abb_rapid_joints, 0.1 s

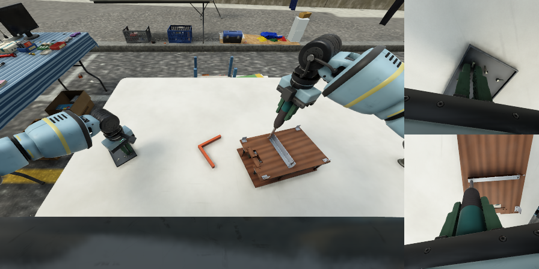R joints 97 45 -66 88 -101 104 -74, 547 -298 238, 0 -2 -100, -91 -41 1, 32. L joints 86 49 -87 81 76 -72 89, 521 348 19, 0 0 -100, -82 57 1, 7. Torso joints 454. Base. Camera 161 0 603, 62 0 -78, 0 -100 0
T_ROB_R: MoveAbsJ [96.7,44.5,-66.1,88.2,-101.4,103.8,-73.7], vmax, fine, tool0;
T_ROB_R: g_MoveTo 32.4;
T_ROB_L: MoveAbsJ [85.8,49.4,-87.5,81.5,75.9,-71.7,89.0], vmax, fine, tool0;
T_ROB_L: g_MoveTo 7.4;
Set_torso [454.0];
Set_base [0.0,0.0,0.0];

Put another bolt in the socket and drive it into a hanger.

T_ROB_R: MoveAbsJ [96.7,44.5,-66.1,88.3,-101.4,103.9,-73.7], vmax, fine, tool0;
T_ROB_R: g_MoveTo 1.0;
T_ROB_L: MoveAbsJ [85.7,49.4,-87.5,81.4,75.8,-71.5,88.9], vmax, fine, tool0;
T_ROB_L: g_MoveTo 8.7;
Set_base [0.1,-0.2,0.0];
